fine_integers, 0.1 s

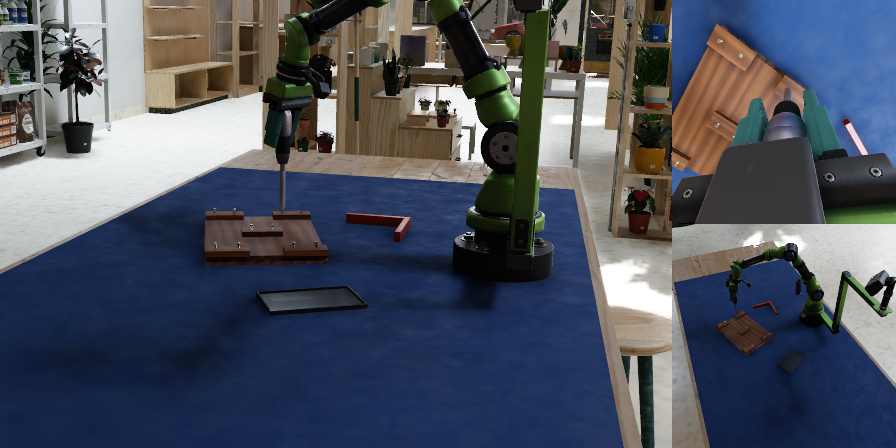R 458 -198 175, 23 -10 -97, -39 -92 0, 37. Camera -34 1545 434, 20 -95 -23, -98 -21 2
45850,-19844,17463,29985,-6141,3887,3736

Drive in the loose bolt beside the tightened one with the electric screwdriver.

45891,-19753,17431,29966,-6140,3908,0
